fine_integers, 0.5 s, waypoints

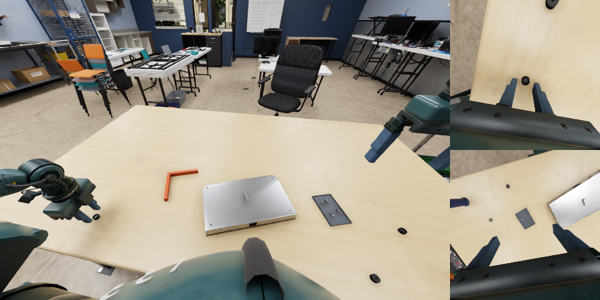R 391 -309 313, 0 0 -100, 0 100 0, 110. L 273 501 34, 0 0 -100, 98 17 0, 33. Base. Head 10 41. Camera 112 15 527, 74 13 -66, 17 -98 0
39062,-30851,31284,8,-31389,-37,11000,27291,50076,3363,20192,24047,12,3285,0,0,0,1743,7146

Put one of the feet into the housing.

39066,-30847,31285,7,-31406,-35,11000,27350,50179,1533,20190,24042,15,2738,-11,5,-1,1714,7146
